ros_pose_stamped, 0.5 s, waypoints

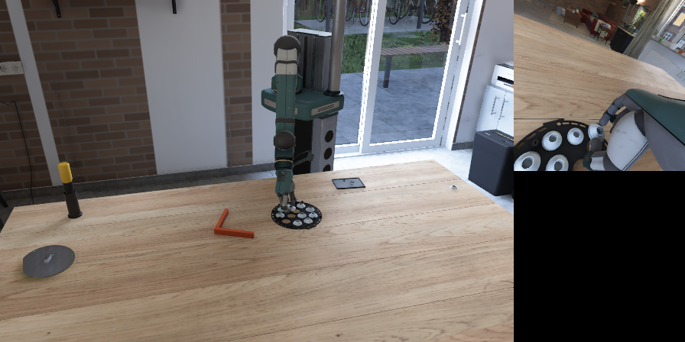R 525 496 49, -11 23 -97, 90 44 0, 13, tips 16 27 106, 17 67 107, 7 45 63. Base. Camera 1405 1344 803, -58 -68 -45, -75 66 -1
pose: {position: {x: 0.5247, y: 0.4965, z: 0.0487}, orientation: {x: -0.527, y: -0.840, z: -0.067, w: 0.110}}
gripper: {position: 0.0133}
thumb: {thumb_x: 0.0165, thumb_y: 0.0274, thumb_z: 0.1065}
index: {index_x: 0.0173, index_y: 0.0668, index_z: 0.1075}
middle: {middle_x: 0.0067, middle_y: 0.0447, middle_z: 0.0631}
base: {forward: 0.0000, left: 0.0000, turn_left: 0.000}

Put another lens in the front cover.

pose: {position: {x: 0.5351, y: 0.4873, z: 0.0107}, orientation: {x: -0.537, y: -0.833, z: -0.069, w: 0.112}}
gripper: {position: 0.0000}
thumb: {thumb_x: 0.0163, thumb_y: 0.0334, thumb_z: 0.1038}
index: {index_x: 0.0183, index_y: 0.0619, index_z: 0.1053}
middle: {middle_x: 0.0067, middle_y: 0.0439, middle_z: 0.0636}
base: {forward: -0.0004, left: 0.0000, turn_left: -0.001}
